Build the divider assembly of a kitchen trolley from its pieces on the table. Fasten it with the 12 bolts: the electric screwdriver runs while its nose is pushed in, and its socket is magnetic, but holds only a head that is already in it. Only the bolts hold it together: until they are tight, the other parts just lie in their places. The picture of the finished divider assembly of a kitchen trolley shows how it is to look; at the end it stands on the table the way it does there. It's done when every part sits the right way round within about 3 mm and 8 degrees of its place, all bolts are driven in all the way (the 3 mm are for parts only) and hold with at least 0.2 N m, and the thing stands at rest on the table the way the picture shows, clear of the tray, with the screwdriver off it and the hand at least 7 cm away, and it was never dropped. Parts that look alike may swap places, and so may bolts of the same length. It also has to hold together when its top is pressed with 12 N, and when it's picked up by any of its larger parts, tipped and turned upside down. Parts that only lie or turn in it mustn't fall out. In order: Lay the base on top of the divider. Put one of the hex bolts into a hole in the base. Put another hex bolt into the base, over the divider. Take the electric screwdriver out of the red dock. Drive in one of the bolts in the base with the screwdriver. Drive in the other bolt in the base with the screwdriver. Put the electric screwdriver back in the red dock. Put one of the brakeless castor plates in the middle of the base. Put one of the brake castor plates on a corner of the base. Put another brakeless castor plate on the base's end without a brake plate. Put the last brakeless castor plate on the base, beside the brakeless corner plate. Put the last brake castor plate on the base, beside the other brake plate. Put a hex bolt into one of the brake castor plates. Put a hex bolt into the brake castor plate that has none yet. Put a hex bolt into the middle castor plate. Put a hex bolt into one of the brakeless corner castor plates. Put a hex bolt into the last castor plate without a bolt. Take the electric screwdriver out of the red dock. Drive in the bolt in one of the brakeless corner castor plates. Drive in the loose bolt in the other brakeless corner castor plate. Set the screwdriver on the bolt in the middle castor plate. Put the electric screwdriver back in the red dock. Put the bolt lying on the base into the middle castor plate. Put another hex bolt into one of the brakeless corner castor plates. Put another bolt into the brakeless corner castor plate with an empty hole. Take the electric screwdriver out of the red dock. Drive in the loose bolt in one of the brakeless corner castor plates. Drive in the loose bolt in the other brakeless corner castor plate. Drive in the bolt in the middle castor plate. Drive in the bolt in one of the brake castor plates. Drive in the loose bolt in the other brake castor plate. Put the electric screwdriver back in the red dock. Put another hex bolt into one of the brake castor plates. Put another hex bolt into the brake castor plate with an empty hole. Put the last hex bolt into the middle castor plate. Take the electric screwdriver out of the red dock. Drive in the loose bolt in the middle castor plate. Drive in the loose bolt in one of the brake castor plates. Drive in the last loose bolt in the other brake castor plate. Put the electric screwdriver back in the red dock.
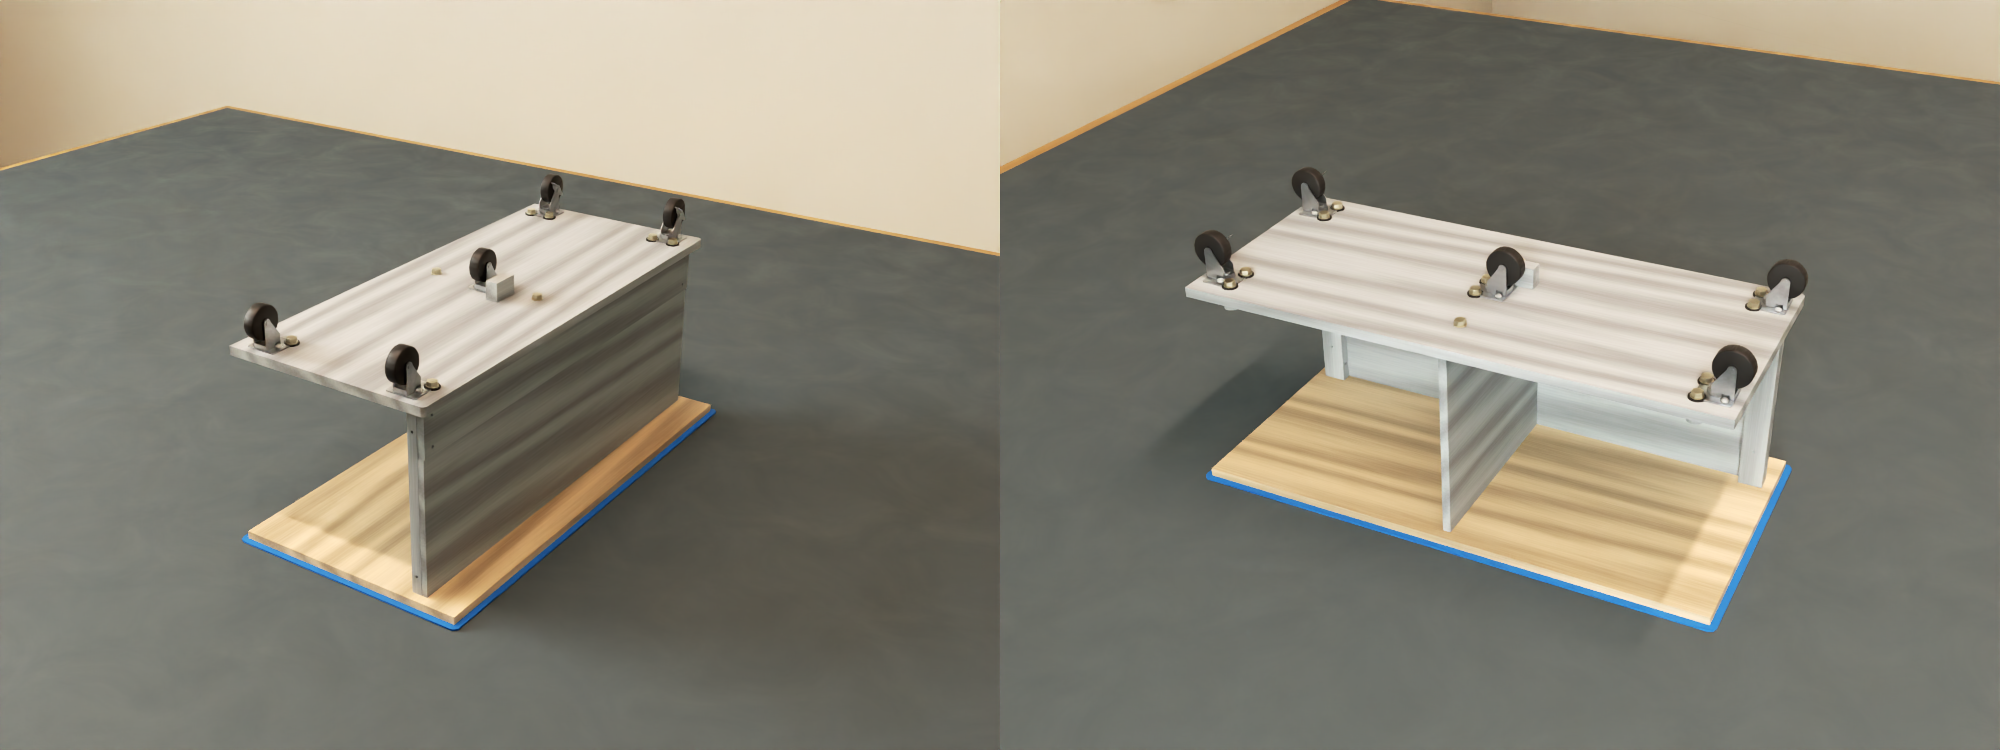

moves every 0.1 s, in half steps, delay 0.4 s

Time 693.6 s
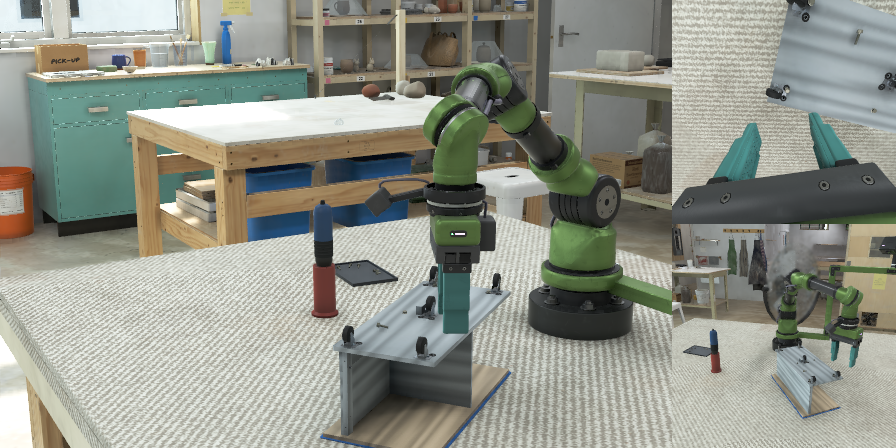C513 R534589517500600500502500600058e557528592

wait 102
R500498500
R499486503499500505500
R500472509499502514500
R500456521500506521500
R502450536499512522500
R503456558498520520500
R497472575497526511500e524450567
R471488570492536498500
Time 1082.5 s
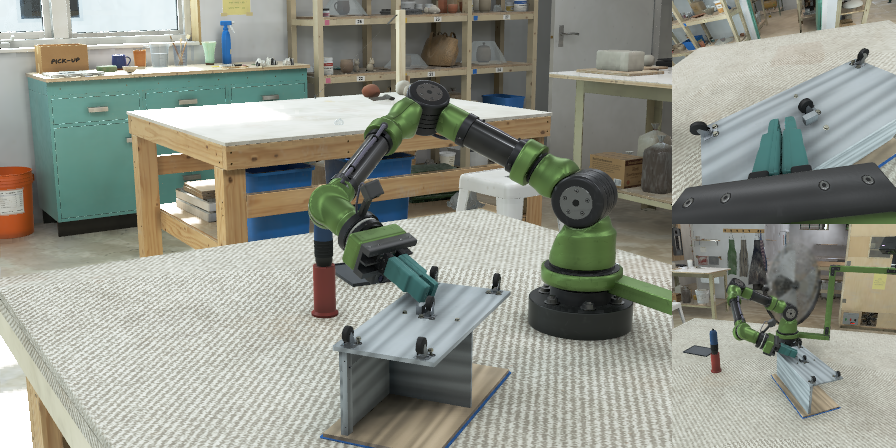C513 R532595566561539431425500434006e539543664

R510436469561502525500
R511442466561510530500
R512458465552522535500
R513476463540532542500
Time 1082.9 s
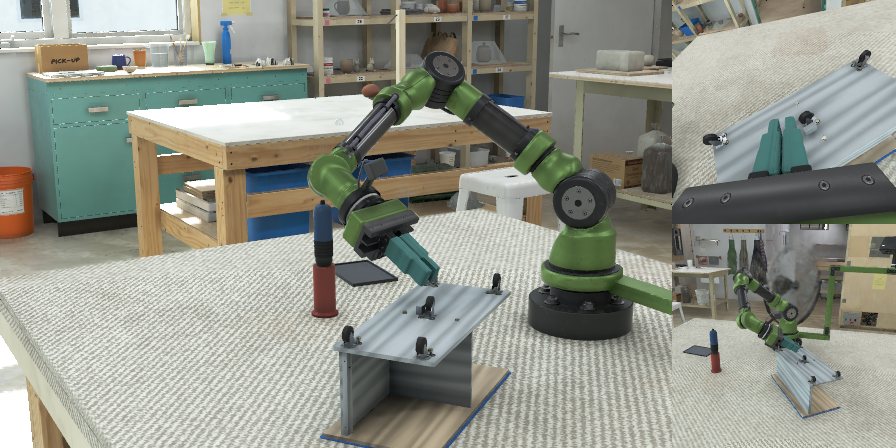C513 R532588564560554441427508433006e544528653

R503492461532532548500
R491500459528526553500
R486530471528512541500
R487564489529500527500e476518458
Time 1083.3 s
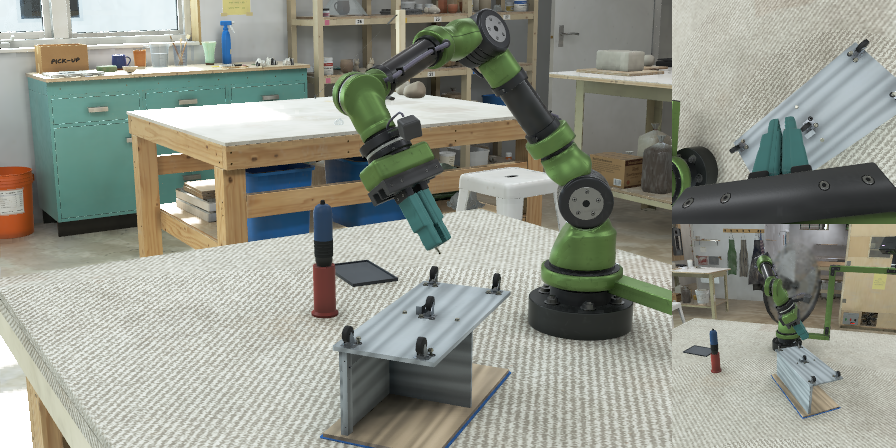C513 R535575557541586469419519445006e560511634

R491574500528496516500
R495562503522496510500
R498548504516498507500
R499534503509498504500
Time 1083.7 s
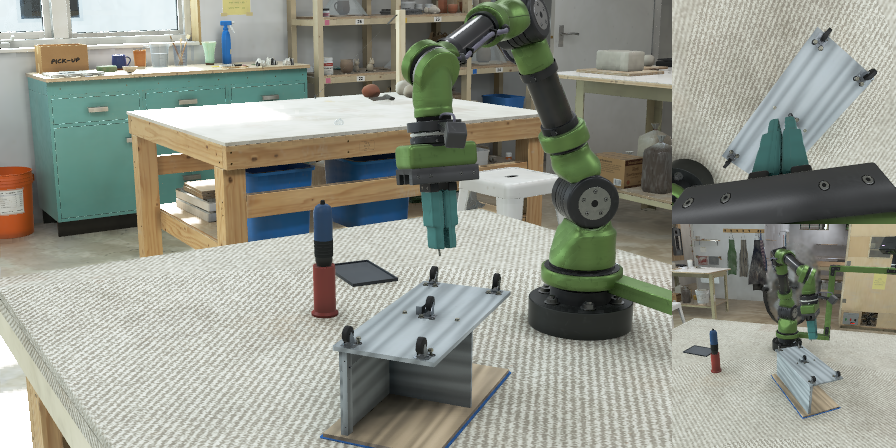C513 R534577549503599487407498463006e570506622

R498518501505498501500
R500506500
hold
hold
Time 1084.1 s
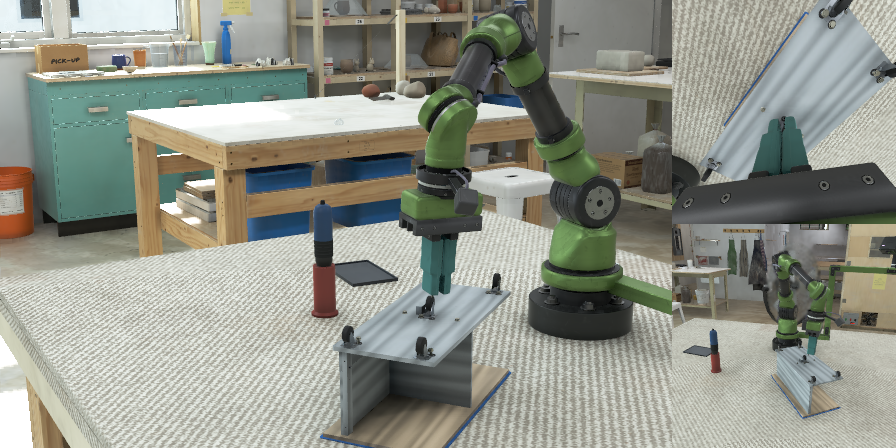C513 R532591549494600505408496460006e565511615

hold
hold
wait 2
R500506500
R500514500
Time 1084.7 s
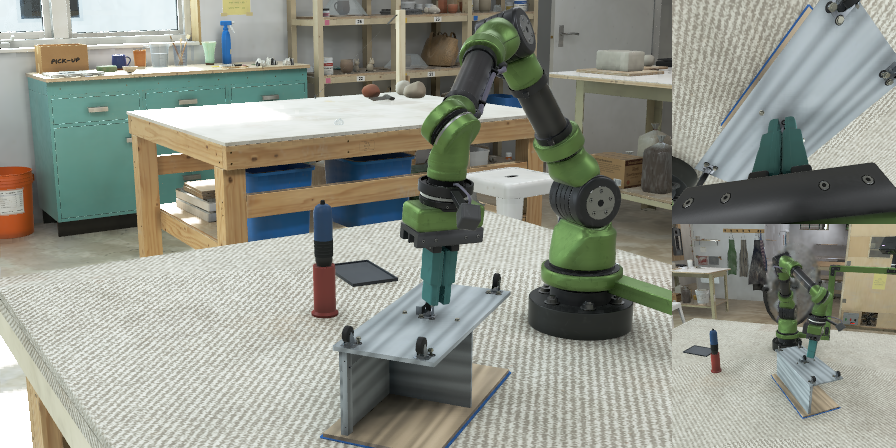C513 R532593549493600507409497460006e564511614

R500516500
R500512500
R500510500
hold
R500504500
R500504500
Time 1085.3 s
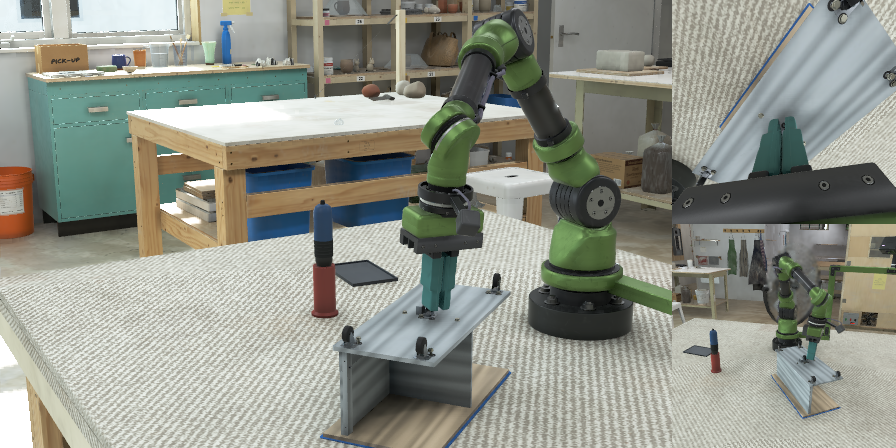C513 R532595549493600507409497460006e563512613

R500504500
hold
R500502500
R500502500
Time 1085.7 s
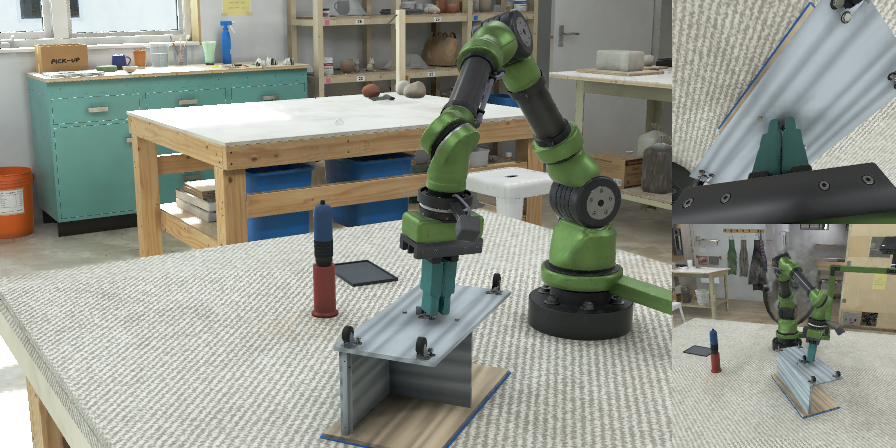C513 R532597549493600507409497460006e563512613

R500502500
R500502500
R500502500
hold
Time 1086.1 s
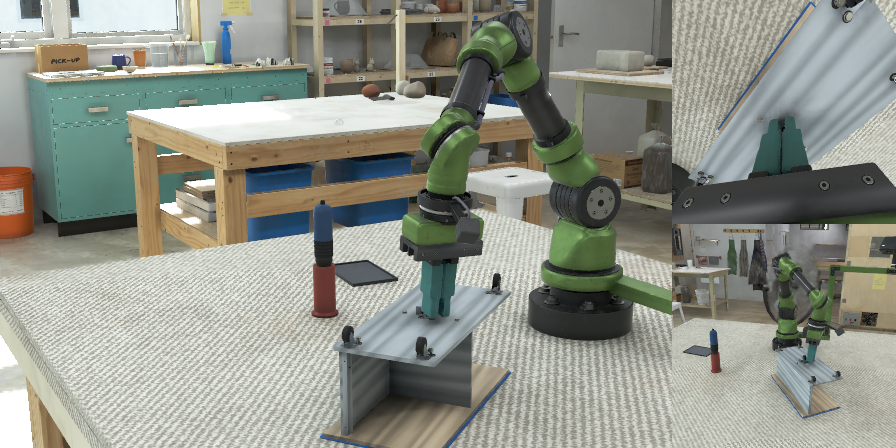C513 R532597549493600507409497460006e562512613

hold
hold
hold
hold
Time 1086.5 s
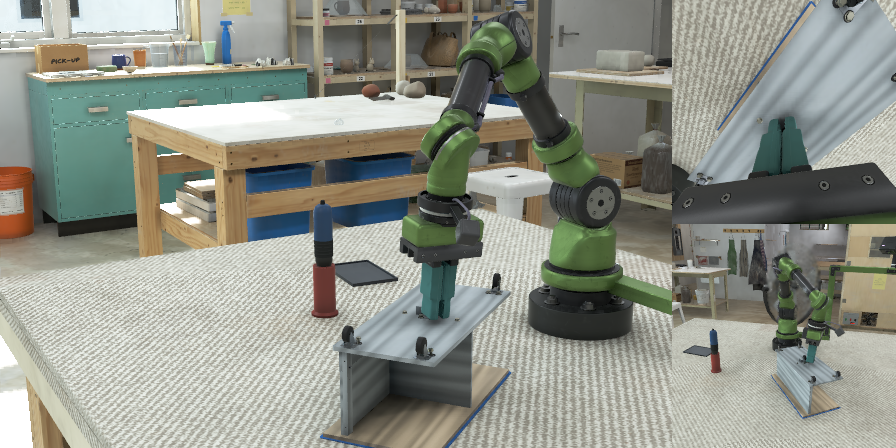C513 R532598549493600507409497460006e562513613

R502502499
hold
R501504497
hold
R500504500
R500504500
R500504500
hold
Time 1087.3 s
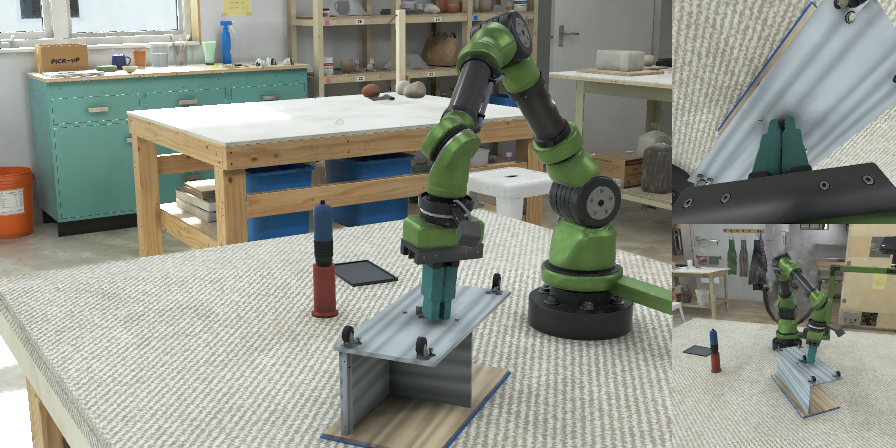C513 R533598549493600507409497460006e562513612

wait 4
R498504501
R499504503
R499502505
R498502504
hold
R497502499
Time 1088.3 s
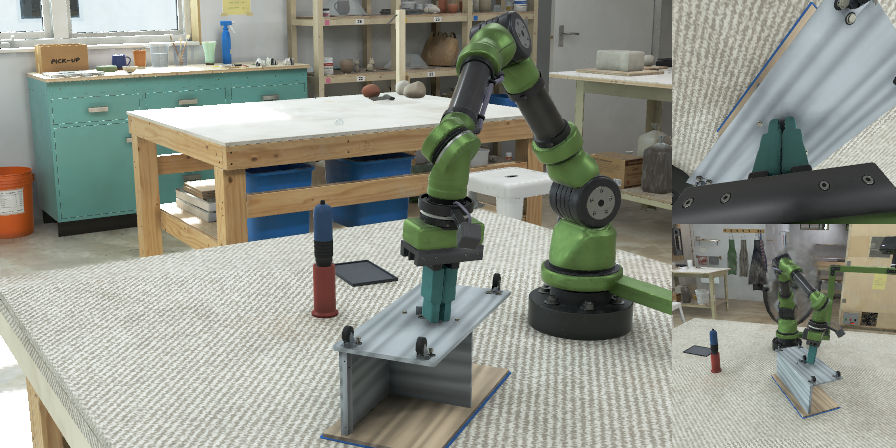C513 R532599549493600507409497460006e562513612

hold
R499502498
R502502499
R503502501
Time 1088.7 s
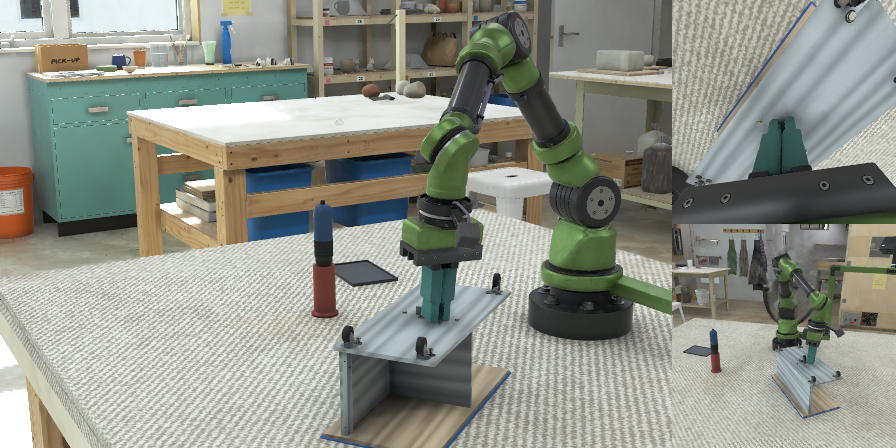C513 R532599549494600507409497460006e562513613

hold
R502502503
R500502504
R498502504
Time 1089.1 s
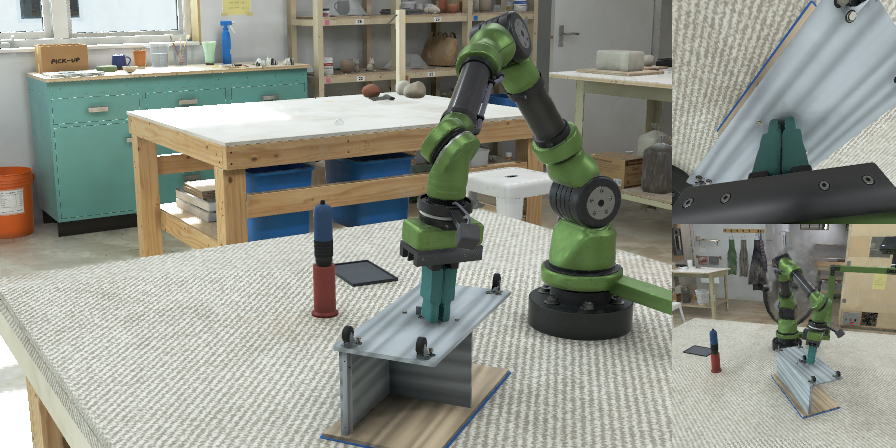C513 R532599549493599507409497460006e562513612

R498502501
hold
R500502500
hold
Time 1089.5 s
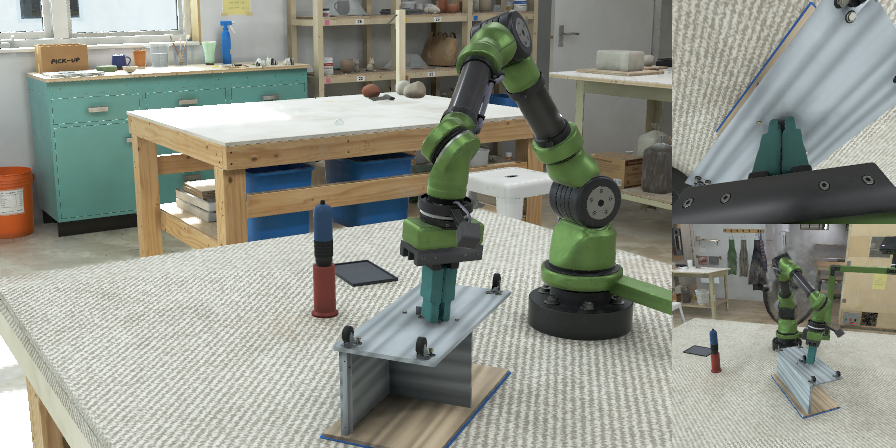C513 R532599549493600506409496459006e562513613

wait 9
R500500500500500500515
R500500500500500500506
hold
hold
hold
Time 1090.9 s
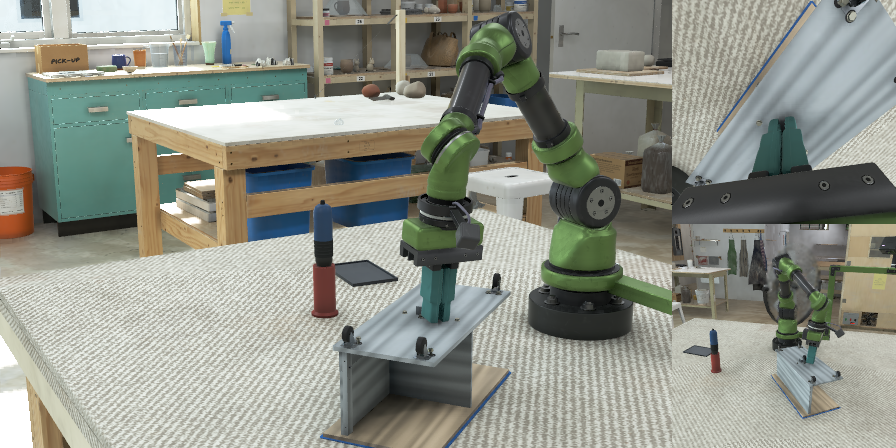C513 R532599549493600507409497460006e562513612

R500494500
R500488500
R500484500
R500480500
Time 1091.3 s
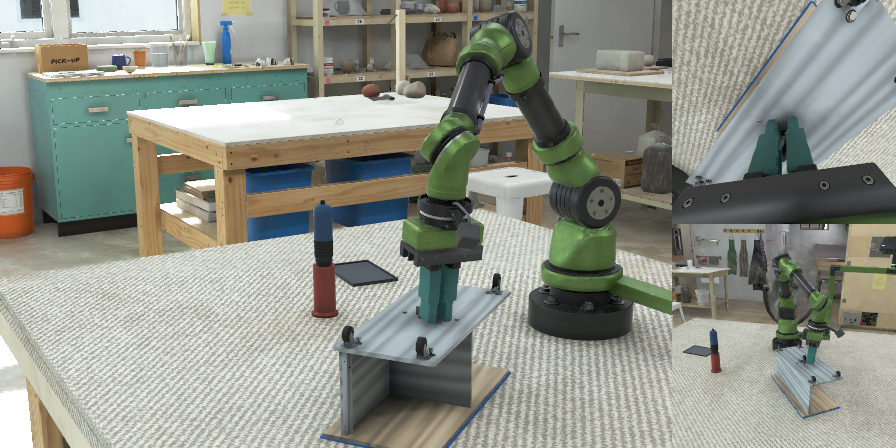C513 R532599549493600507409497460012e562513612

R500474500
R500476500e501498506
hold
hold
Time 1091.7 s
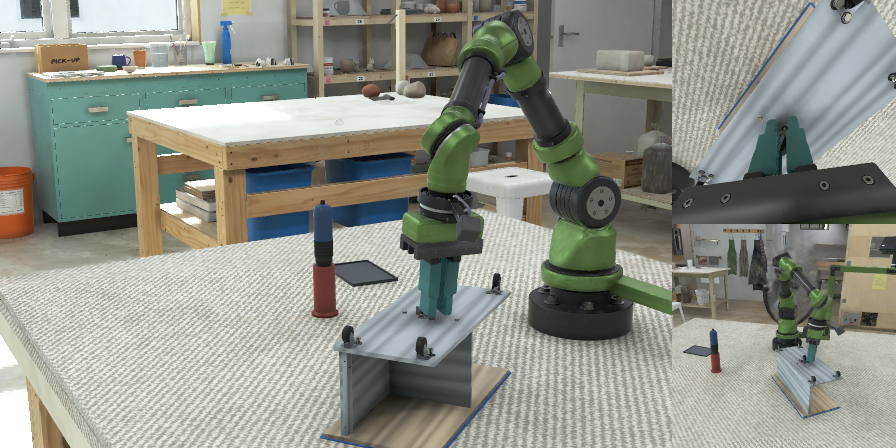C513 R532596549493600507409497460012e563512613

R498500501
hold
hold
hold
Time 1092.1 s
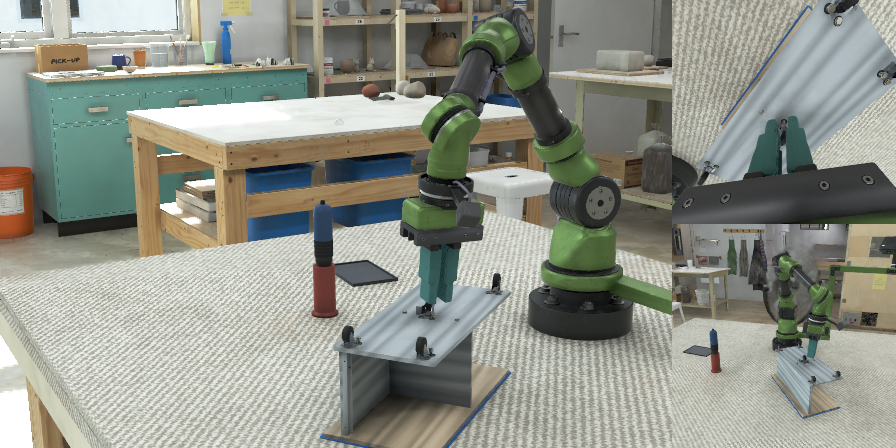C513 R532592549493600507409497460012e564511614

hold
hold
hold
hold
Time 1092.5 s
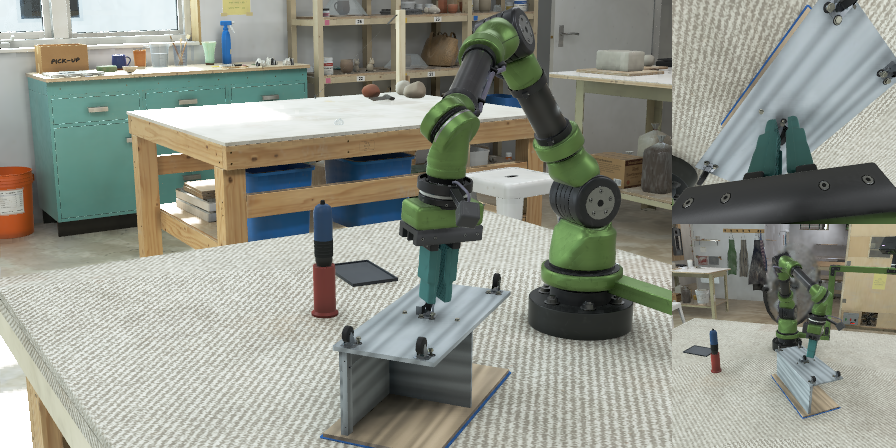C513 R532592549493600507409497460012e564511614

hold
hold
hold
hold
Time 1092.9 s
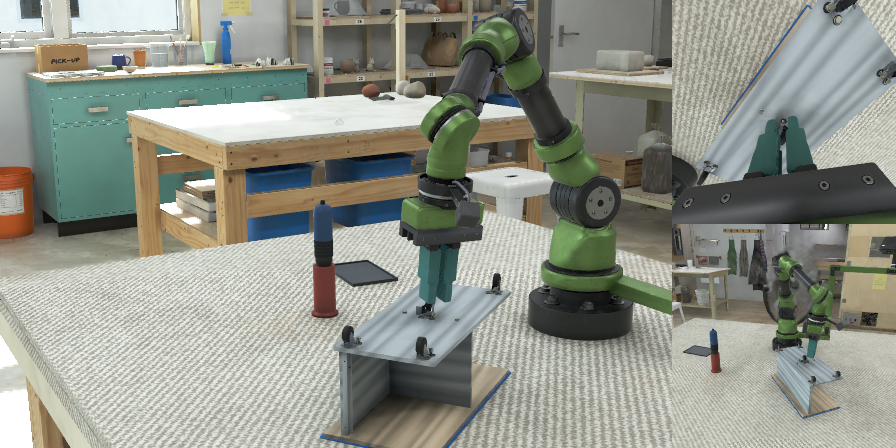C513 R532592549493600507409497460012e564511614

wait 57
R501494502501496502500
R500480507504488507500
R496466516509476511500
R494456529513462515500
R489452541519450517540
R480456553527442515540
R473466562532440512540
R467482567537440509536
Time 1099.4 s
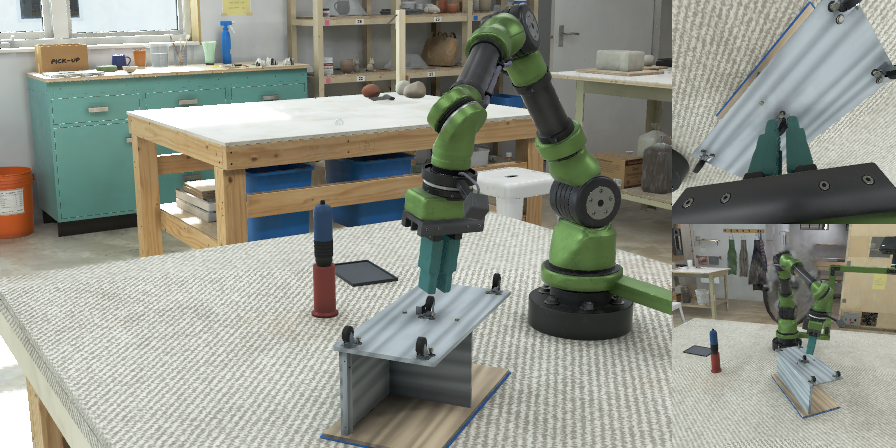C513 R532588551488599510413494451012e567509615

R464498569540438502500
R460508571543440499500
R459514569544442496500
R461518568545444490500
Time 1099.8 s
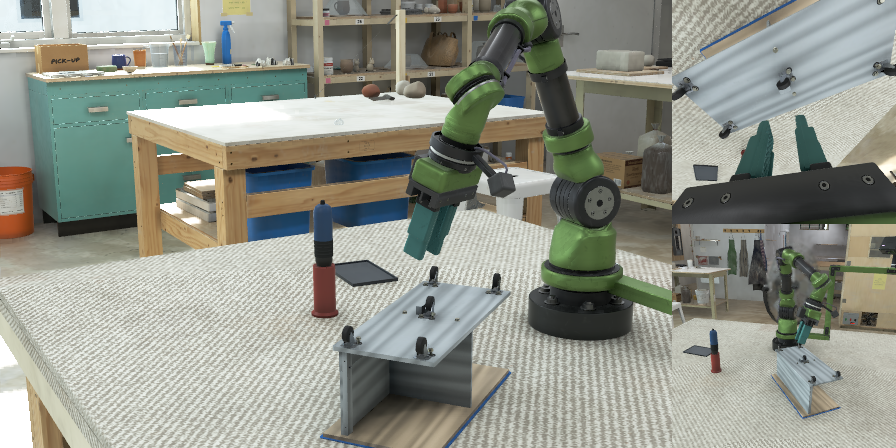C513 R528579562471594519442498419036e576504620

R462522570546446488500e490502510
R465524571547448485500
R471522570546448480500
R476518567547450478500
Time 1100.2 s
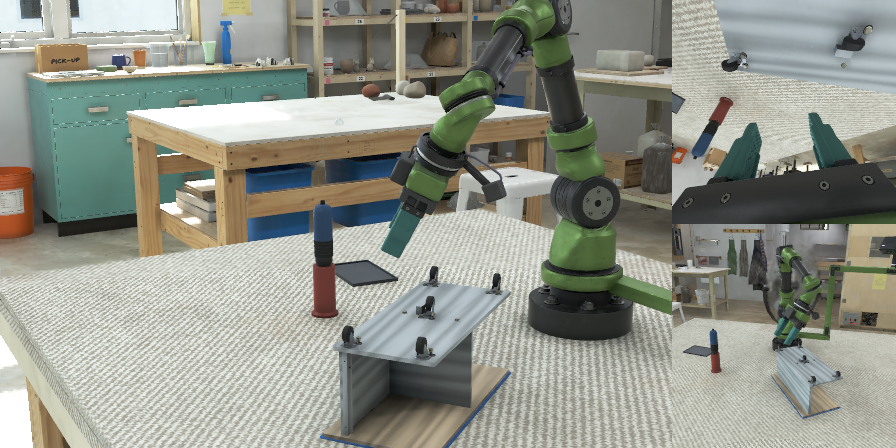C513 R519580578460586531484527405058e579503623

R480514566548452475500
R484514565548454470500
R487512563548454468500
R489512562547456466500
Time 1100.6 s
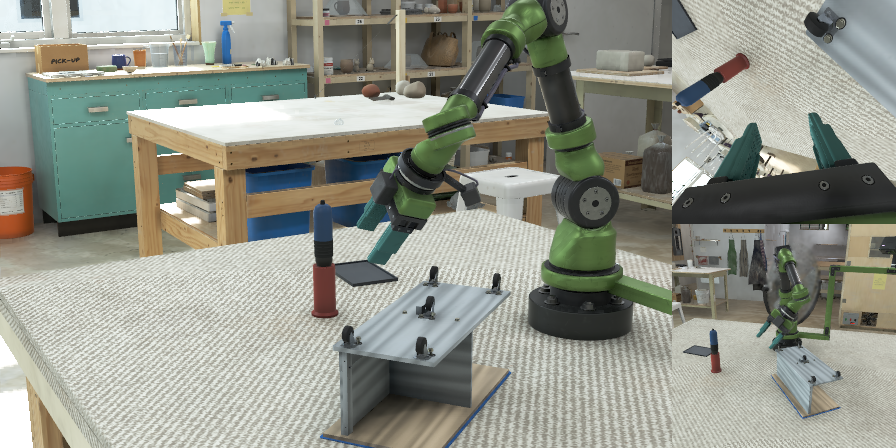C513 R512585594455578542526557422058e578503625

R491512561546458464500
R492512562546460464500
R490514563545460463500
R487520565546460460500
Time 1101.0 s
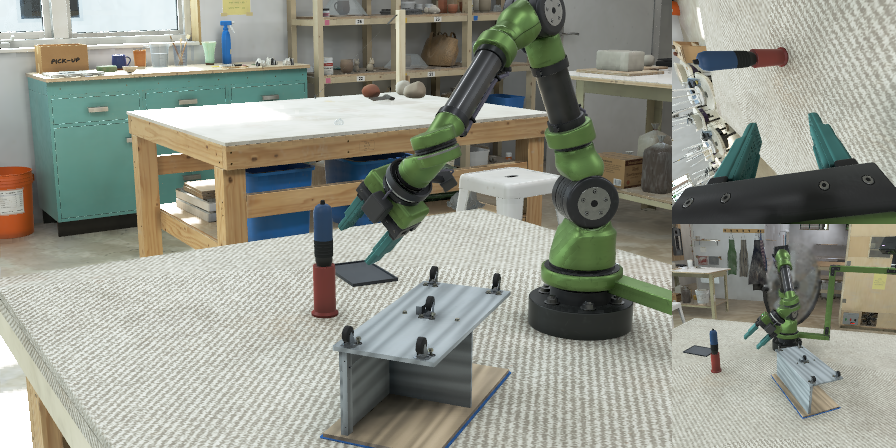C513 R508588608454571553562568462058e577503626

R486526564545460463500e474510510
R484528560542462465500
R482528554537466467500
R483528547529472474500
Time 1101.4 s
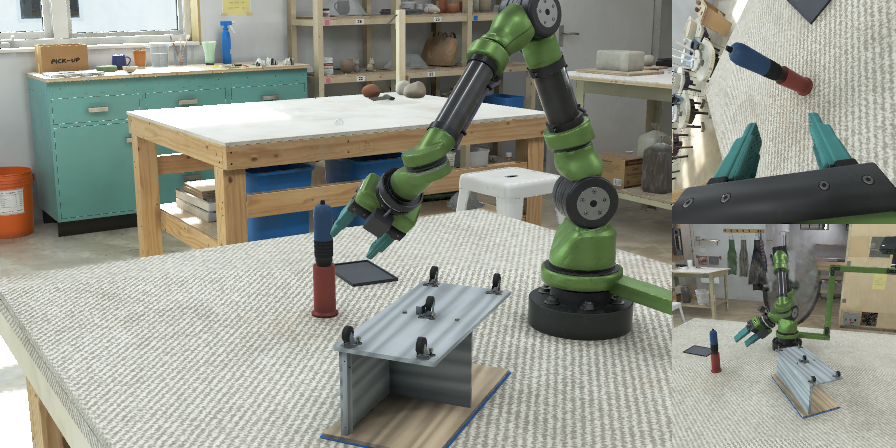C513 R506591622455564562585552508058e575504627

R485524538523478480500
R490520527516482484500
R494512517510488490500
R495506507
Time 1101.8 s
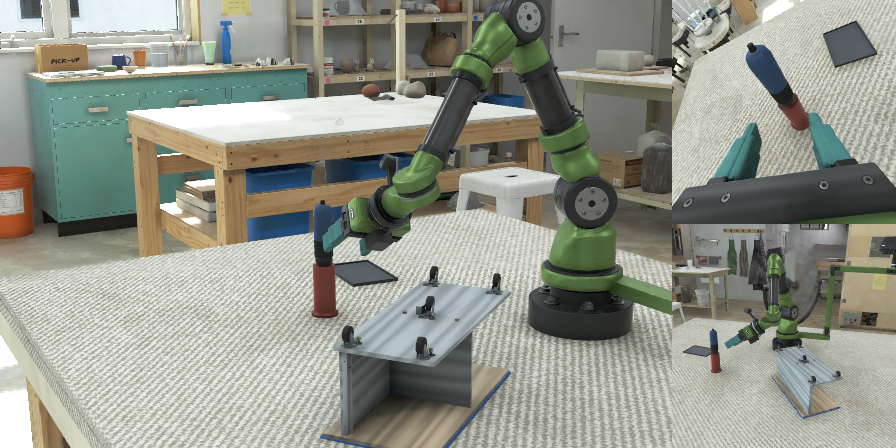C513 R502597635453556568587519545058e569506629

R498502501502500499500
hold
hold
hold
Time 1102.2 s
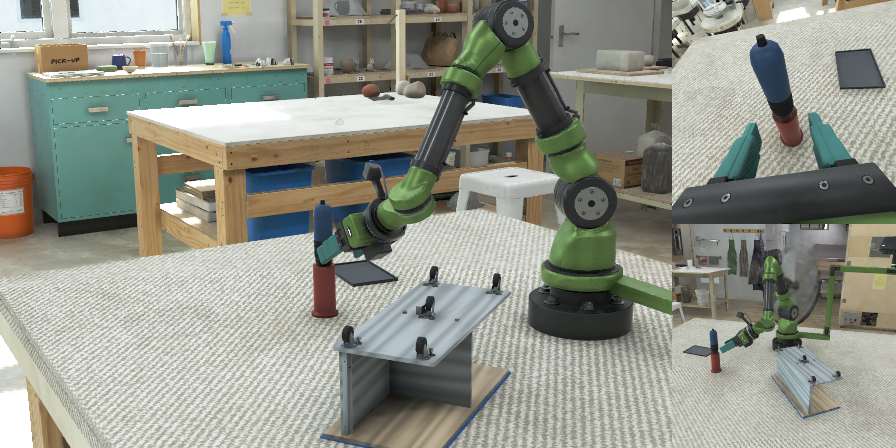C513 R500601642450553568581501558058e565508630

hold
hold
hold
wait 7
R495500507
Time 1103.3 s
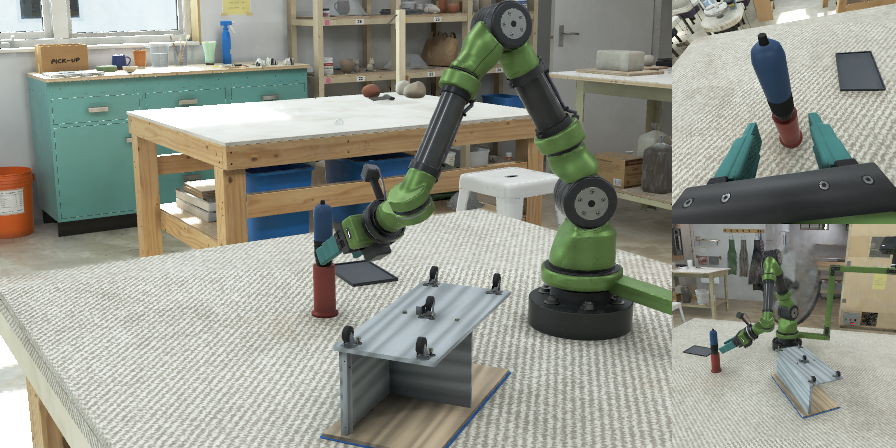C513 R500602642450553569581500558058e565508630

R487500517
R482500524
R478500531
R480500530
R483500523
R487500517
R489500513
